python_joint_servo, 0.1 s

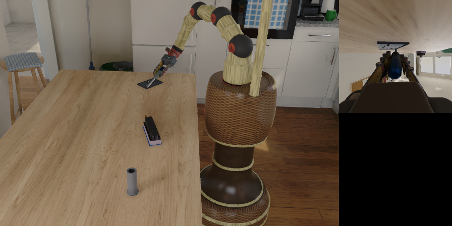R joints 60 60 22 64 53 89 28, 500 -367 52, 44 83 -35, -88 47 0, 29. Torso joints 204. Base. Camera 330 1735 944, 4 -87 -49, -100 -5 1
arm.servo_j([1.044, 1.049, 0.390, 1.112, 0.919, 1.547, 0.487])
arm.gripper.move(0.029)
torso.move(0.204)
base.move(0.000, 0.000, 0.000)

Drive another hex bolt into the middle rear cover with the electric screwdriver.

arm.servo_j([1.038, 1.041, 0.394, 1.119, 0.918, 1.535, 0.486])
arm.gripper.move(0.015)
